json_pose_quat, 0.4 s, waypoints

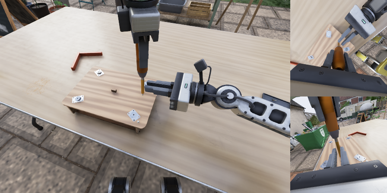R 391 -15 136, 31 94 -13, 95 -31 0, 12. L 398 7 234, 0 0 -100, -99 -17 0, 30. Base. Head 0 52. Camera 115 0 436, 62 0 -79, 0 -100 0
{"right": {"position": [0.391, -0.015, 0.136], "rotation": [0.387, -0.608, -0.439, -0.536], "gripper": 0.012}, "left": {"position": [0.398, 0.007, 0.234], "rotation": [0.000, -0.766, 0.643, -0.001], "gripper": 0.030}, "base": [0.000, 0.000, 0.000], "head": [0.000, 0.907]}

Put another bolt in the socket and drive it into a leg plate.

{"right": {"position": [0.389, -0.076, 0.193], "rotation": [0.350, -0.644, -0.473, -0.489], "gripper": 0.015}, "left": {"position": [0.363, 0.029, 0.239], "gripper": 0.000}, "head": [-0.002, 0.907]}
